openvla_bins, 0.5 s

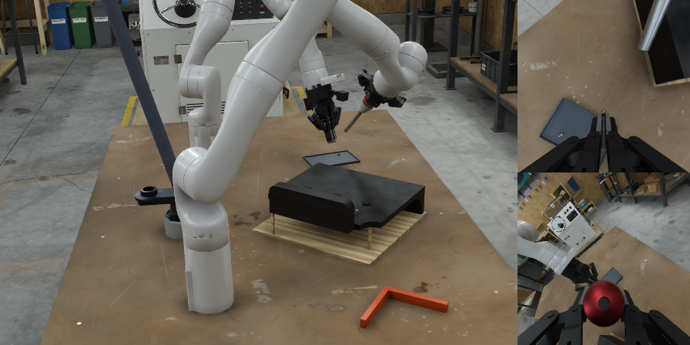R 303 -203 1860, -5 9 100, 81 58 -1, 37. L 207 -111 2085, 26 96 7, -71 24 -66, 2. Camera 814, -4 -92 -38

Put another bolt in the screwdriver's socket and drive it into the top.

126 139 155 136 133 143 82 132 122 112 128 155 124 2
